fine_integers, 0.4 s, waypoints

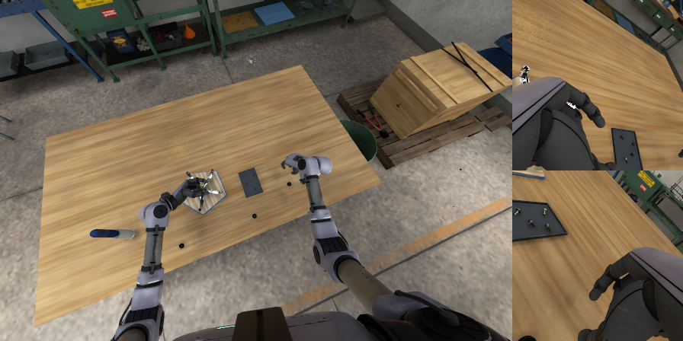R 521 -218 60, 0 -1 -100, 77 64 0, 21, tips 15 21 125, 23 71 125, 5 44 74, -11 40 66, -27 37 60. L 447 193 153, 3 -93 -36, -89 -18 41, 27, tips 15 -17 124, 23 -75 125, 5 -43 74, -11 -40 66, -27 -38 59. Base. Camera 215 -7 890, 36 -4 -93, -12 -99 0
52057,-21785,5986,13282,28448,-79,2129,1507,2125,12459,2269,7149,12515,500,4359,7437,-1130,3993,6567,-2699,3739,5966,44669,19269,15316,17260,-10424,7476,2682,1523,-1734,12408,2303,-7510,12502,500,-4321,7408,-1133,-4030,6561,-2703,-3751,5902,0,0,0

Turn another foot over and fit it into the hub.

51767,-21787,5940,13406,28390,-72,2076,1515,2176,12424,2301,7151,12514,500,4361,7447,-1158,4054,6544,-2742,3792,5896,44891,14831,17378,13845,-8806,8812,2699,1528,-1711,12409,2365,-7509,12501,500,-4322,7417,-1148,-4033,6532,-2736,-3772,5867,0,1,0
